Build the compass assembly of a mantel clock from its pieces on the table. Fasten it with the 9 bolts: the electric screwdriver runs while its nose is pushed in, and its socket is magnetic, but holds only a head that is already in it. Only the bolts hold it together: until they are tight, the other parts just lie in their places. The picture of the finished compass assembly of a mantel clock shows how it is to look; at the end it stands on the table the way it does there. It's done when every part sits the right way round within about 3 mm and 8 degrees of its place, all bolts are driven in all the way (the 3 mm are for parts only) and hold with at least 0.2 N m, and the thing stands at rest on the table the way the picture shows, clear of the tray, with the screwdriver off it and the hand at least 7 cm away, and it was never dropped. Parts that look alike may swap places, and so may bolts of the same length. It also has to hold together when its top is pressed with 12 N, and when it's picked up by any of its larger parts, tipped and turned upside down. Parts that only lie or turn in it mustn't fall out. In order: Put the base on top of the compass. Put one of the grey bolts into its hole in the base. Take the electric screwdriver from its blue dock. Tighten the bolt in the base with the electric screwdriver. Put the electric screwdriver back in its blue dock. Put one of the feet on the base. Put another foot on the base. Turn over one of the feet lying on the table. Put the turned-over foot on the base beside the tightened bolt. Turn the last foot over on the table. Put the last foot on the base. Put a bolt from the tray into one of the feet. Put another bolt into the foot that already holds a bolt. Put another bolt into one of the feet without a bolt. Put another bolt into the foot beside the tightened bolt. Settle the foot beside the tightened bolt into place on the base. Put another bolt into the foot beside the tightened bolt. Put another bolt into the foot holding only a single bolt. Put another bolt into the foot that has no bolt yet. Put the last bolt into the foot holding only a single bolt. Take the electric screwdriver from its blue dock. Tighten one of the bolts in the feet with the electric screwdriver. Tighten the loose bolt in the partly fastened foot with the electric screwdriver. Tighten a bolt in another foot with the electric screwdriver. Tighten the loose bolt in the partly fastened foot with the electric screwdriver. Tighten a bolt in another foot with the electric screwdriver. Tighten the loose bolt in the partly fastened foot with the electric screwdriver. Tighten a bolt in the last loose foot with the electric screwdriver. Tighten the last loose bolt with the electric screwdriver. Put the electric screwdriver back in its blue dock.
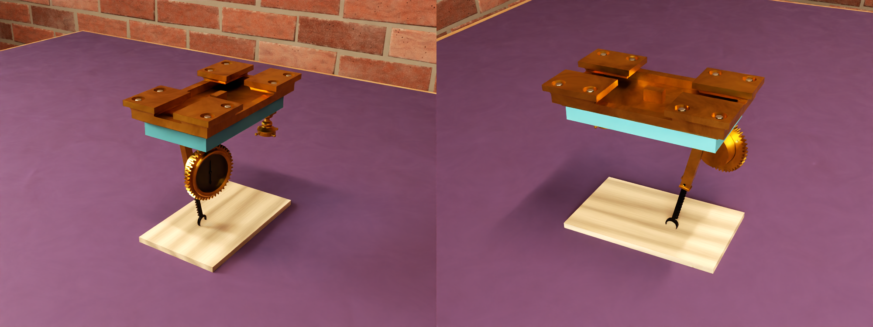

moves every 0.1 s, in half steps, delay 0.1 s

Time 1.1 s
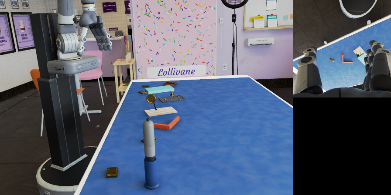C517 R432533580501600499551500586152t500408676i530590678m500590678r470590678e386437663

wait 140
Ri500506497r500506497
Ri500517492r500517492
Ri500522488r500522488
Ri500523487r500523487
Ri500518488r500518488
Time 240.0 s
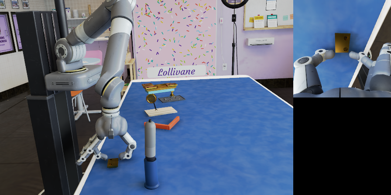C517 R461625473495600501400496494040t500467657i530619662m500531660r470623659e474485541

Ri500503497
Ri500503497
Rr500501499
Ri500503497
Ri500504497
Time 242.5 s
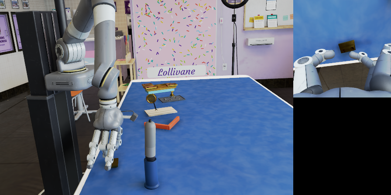C517 R461617470499600497491497400040t500467657i530623659m500531660r470624657e453470532

R501494494501428498500
R501494494503430499500
R501496494502430501500
R501498494500428500500
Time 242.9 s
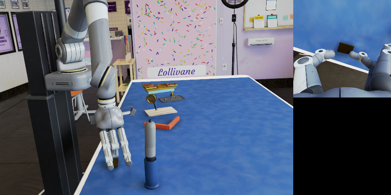C517 R461616468500600498545498411040t500467657i530623659m500531660r470624657e445468528

R501498494500428500500
R499496493500428500500
R501496494502428501500
R501496494502428501500
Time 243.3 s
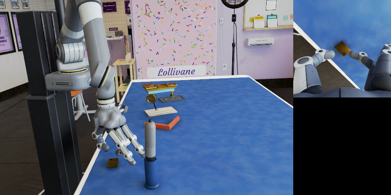C517 R461615467501600498586498450040t500467657i530623659m500531660r470624657e438468524

R501498494500430500500
R501498494500432500500
R503508495500444500500
R502520496500462500500
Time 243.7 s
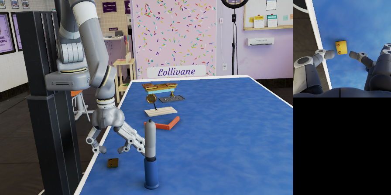C517 R462615465502600499600498498040t500467657i530623659m500531660r470624657e433469520

R498526499500480500500
R498524499500494500500
R498516499
hold
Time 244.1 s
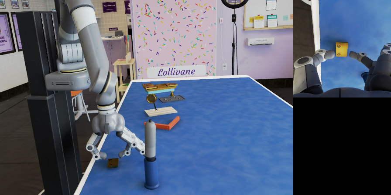C517 R461620465501600500600499507040t500467657i530623659m500531660r470624657e433472517

hold
hold
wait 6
R502506501
R503512499
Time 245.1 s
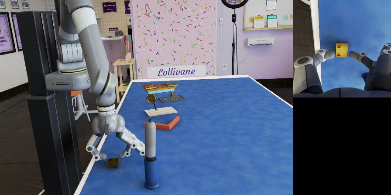C517 R462621465502600499600498507040t500467657i530623659m500531660r470624657e433472517

R503516499
R503516499
R500512500
hold
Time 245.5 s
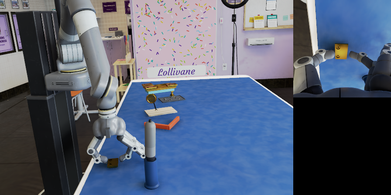C517 R462624465501600499600499507040t500467657i530623659m500531660r470624657e434475515

R500500500
hold
hold
Rt500505500i500502498m500495500
hold
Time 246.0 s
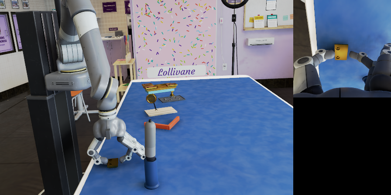C517 R462624465502600499600499507039t500468657i530623659m500530660r470624657e434475515

hold
Rt500499500m500495500
Rm500499500
Rt500500499i500502498m500498499r500499502
Rt500502499i500499500m500497498r500497503
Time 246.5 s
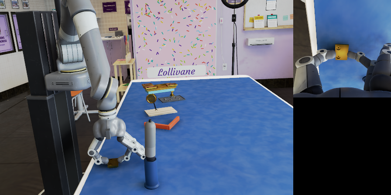C517 R462624465502600499600498507032t500470658i530622660m500525660r470624657e434475515

Rt500504499i500497502m500495498r500494505
Ri500497502m500496499r500493506
Ri500499501m500495499r500492506
Rt500504499i500501499m500494498r500492506
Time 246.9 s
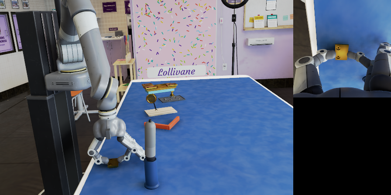C517 R462624465502600499600499507030t500471657i530613666m500524659r470619662e434475515

Rt500505499i500501499m500493498r500492506
Rt500506498i500499501m500492497r500492505
R500500500i500495504m500491497r500492505
Rt500507498i500493505m500490496r500492505
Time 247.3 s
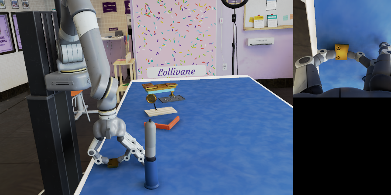C517 R462624465502600499600499507030t500471658i530614666m500524660r470609669e434475515

R502498501i500495503r500492505
R502496501r500492504
R500492500t500507497i500498501
R499486502i500495503
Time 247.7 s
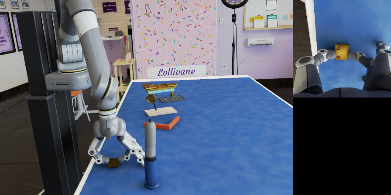C517 R462623465502600499600498507029t500471658i530608670m500524660r470600674e434474516

R507472512500504500500i500494504r500494503
R522458528500510500500
R542458551500516500500
R558466569500520500500i500500499
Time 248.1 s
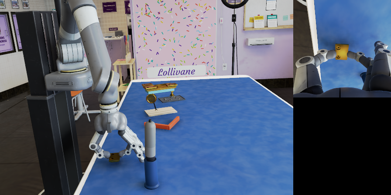C517 R465617469502600499600498501029t500471658i530602674m500524660r470595676e436468522

R565470579501524503500i500501499
R564466581501524503500i500501499
R565466583500524500500i500497502
R564466585500524500500i500496502
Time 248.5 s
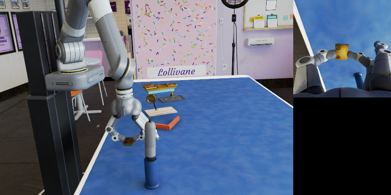C517 R480610487501600499599499483029t500471658i530602673m500524660r470595676e444461537

R564468581502524501500
R564468576502524501500i500499500
R564468576500524500500i500499500
R565466579500524500500i500498501
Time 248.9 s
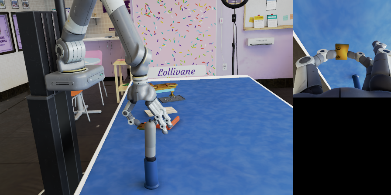C517 R494603505501600499594499465029t500471658i530598675m500524660r470595677e449456551

R563464583502524501500i500497501
R559464581500524500500i500497501
R552466582500522500500
R544466585501522498500
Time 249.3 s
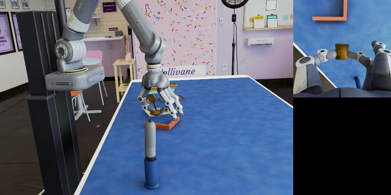C517 R507595523500600498585499448029t500471658i530595676m500524660r470595677e452453564

R538468589501524498500
R532470592502524501500
R524472595502524501500
R518470599500524500500
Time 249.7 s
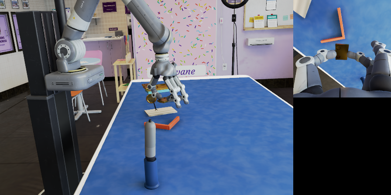C517 R515588543500600499574499433029t500471658i530595676m500524660r470595677e450450575

R513468599500524500500
R512470601500524500500
R512474603502524501500
R510474606502522501500
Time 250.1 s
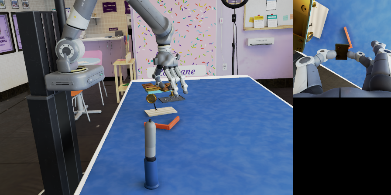C517 R518581568500600498558498419029t500471658i530595676m500524660r470595677e446447586

R511472604502522501500
R512468601500524500500
R515464600500524500500
R515464600502524501500
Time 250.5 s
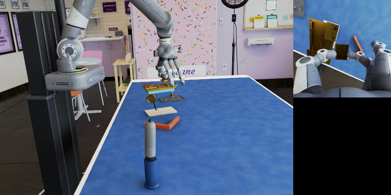C517 R521575588500600498544498410029t500471658i530595676m500524660r470595677e442445593

R512474592502522501500
R511490580500520500500
R506516558501514498500
R502540534503508499500
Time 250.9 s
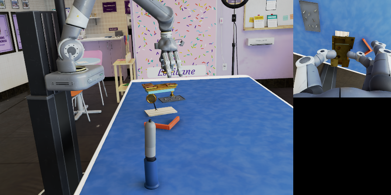C517 R523572609500600498528498404029t500471658i530595676m500524660r470595677e443447600

R498556514
R496562505
R497550501500500500500
R500530500
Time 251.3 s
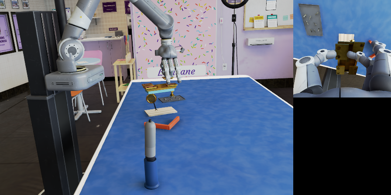C517 R523584611499600499526499404029t500471658i530595676m500524660r470594677e450450602

R500512500
hold
hold
hold
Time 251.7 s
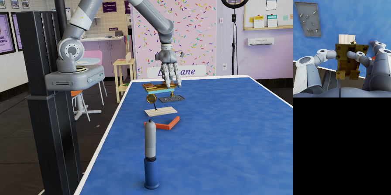C517 R523586611499600499526499404029t500471658i530595676m500524660r470595677e450451603

hold
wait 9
R498500499501500498500
R498504499
R496506498m500490496
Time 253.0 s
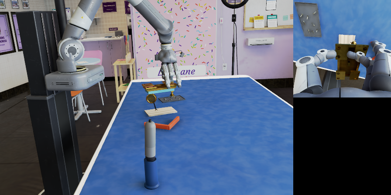C517 R523587611500600499526499404029t500471658i530595676m500524660r470595677e450451602

R498506499
Rt500507496
hold
hold
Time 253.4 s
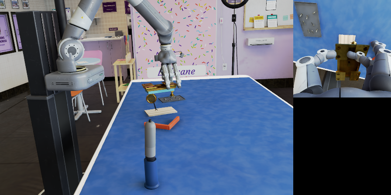C517 R523587611500600499526499404029t500472658i530595676m500524660r470595677e451451602

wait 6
Rt500505498m500493497
R500500500498500499500t500501499m500498499
R501500498496500498500t500499500m500501500
R500496500493500497500t500497500m500502500
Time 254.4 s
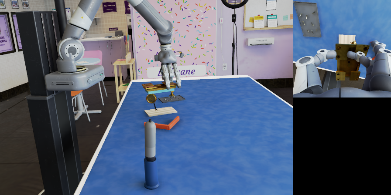C517 R523587611501600498526498404029t500471658i530595676m500524660r470595677e450451603

R500494500493500497500t500497500i500502499m500504500r500502499
Rt500498500i500504498r500504498
R502498501498500499500i500515492r500516491
Rt500501500i500517491r500517491
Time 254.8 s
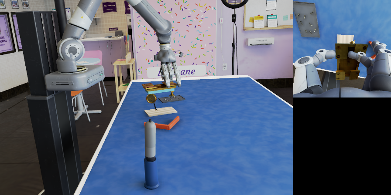C517 R523587611502600494526494404035t500469658i530603672m500528660r470603672e449451605

Ri500516490r500516490
Rt500501500i500516489r500515489
Ri500512490r500512490
Ri500509493
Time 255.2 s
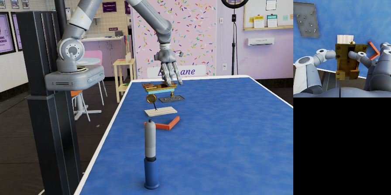C517 R523587611502600494526494404035t500470658i530620661m500528660r470619661e449451605

Rr500505496
Ri500502498
hold
hold
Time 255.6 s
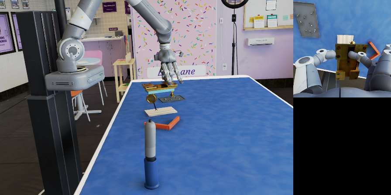C517 R523587611502600494526494404035t500470658i530622659m500528660r470625657e449451605

hold
Ri500503497
Ri500503497
Ri500503497
Ri500503497
Ri500506494
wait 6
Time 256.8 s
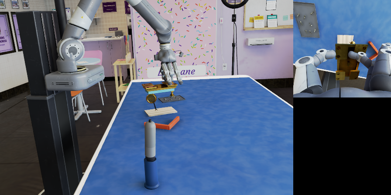C517 R523587611502600494526494404035t500470658i530619662m500528660r470624657e449451605

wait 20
R499484502
R501464507499502502500t500503500m500497500
R512458532499516502500t500505500m500495500
R527466561502532501500t500507500m500493500
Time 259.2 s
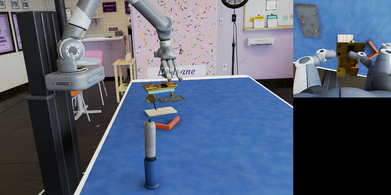C517 R524580614502600494521494402031t500472658i530619662m500526660r470624657e447450605

R539472582504540502500t500501500m500499500
R542472590504544502500t500503498i500504497m500493497r500496503
R544472594502546501500t500507496i500500499m500487493r500493506
R544476596503546499500t500512494i500496503m500480489r500493506
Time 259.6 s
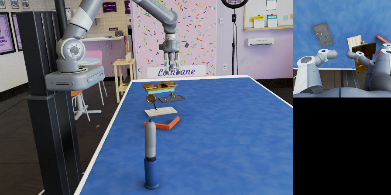C517 R533574633499600496488496401018t500476656i530620661m500518658r470621660e451455615

R540492585504542500500t500513494i500492506m500481490r500492506
R534510569504534500500t500511496i500492506m500487495r500492506
R523536546503522499500t500509498i500492505m500492499r500492506
R511558527501512498500t500509498i500492505m500491499r500492505
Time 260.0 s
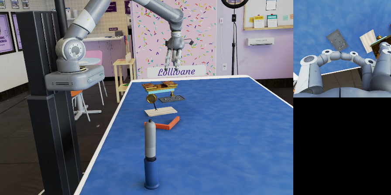C517 R540576649498600498462497407000t500486654i530611668m500505652r470612667e457463624

R504574511t500498504i500505496m500509508r500505496
R501582503i500515489r500513490
R496586498m500509505r500515488
R495588497i500510492r500510492
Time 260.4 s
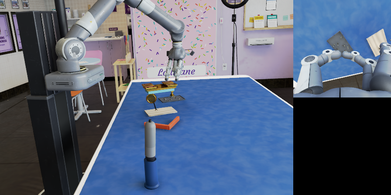C517 R540594651498600498461497408004t500484657i530621660m500512659r470620661e463470628

R499586497
R502584496i500502498
R501578498
R501570498
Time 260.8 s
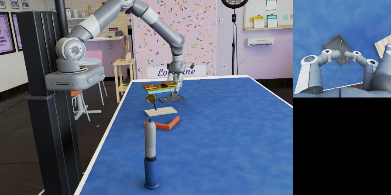C517 R540613650498600498461497408007t500484658i530624657m500514660r470625657e469480631

R501552498
R500534500
R500516500
R498506499
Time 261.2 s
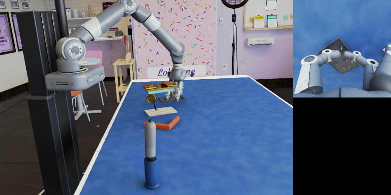C517 R541621650498600498461497408007t500484658i530625657m500514660r470625657e472485633

R500500500
hold
hold
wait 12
R499504502
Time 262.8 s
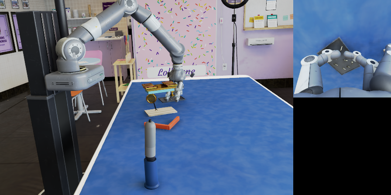C517 R541621650498600498461498408007t500484658i530625657m500514660r470625657e472485633

R500510504
R501514503
R502516501
R502512501
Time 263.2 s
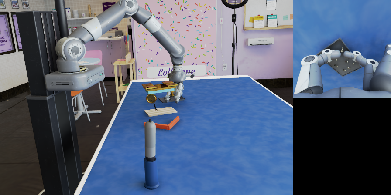C517 R541624651498600498461498408007t500484658i530625657m500514660r470625657e473487633

hold
hold
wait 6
Rt500505500m500495500
hold
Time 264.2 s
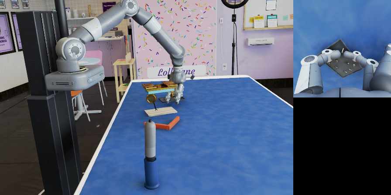C517 R541625651499600498461498408007t500484658i530625657m500514660r470625657e473487633

Rm500495500
Rt500504500m500495500
Rt500500499m500499499
Rt500501499i500495504m500497498r500496503
